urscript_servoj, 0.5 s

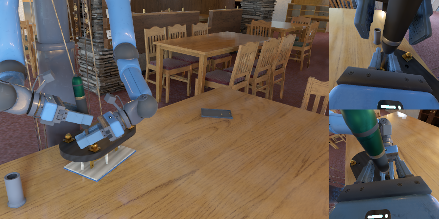R joints 14 10 92 68 -100 97, 516 -117 217, 14 91 -40, 99 -14 3, 60. L joints -17 26 53 69 -80 80, 514 -132 137, -17 -91 -38, -98 21 -4, 22. Torso joints 724. Base. Camera 1291 -403 573, -74 55 -38, 58 81 3
servoj([0.2514, 0.1757, 1.6021, 1.1872, -1.7428, 1.6888]) # right
rq_move(94) # right
servoj([-0.3009, 0.4507, 0.9277, 1.1959, -1.3995, 1.3877]) # left
rq_move(196) # left
set_torso([0.724])
set_base([0.000, 0.000, 0.0000])

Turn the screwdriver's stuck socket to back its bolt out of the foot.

servoj([-0.3008, 0.4510, 0.9267, 1.1961, -1.3995, 1.3870]) # left
rq_move(255) # left
set_base([0.000, 0.000, -0.0002])
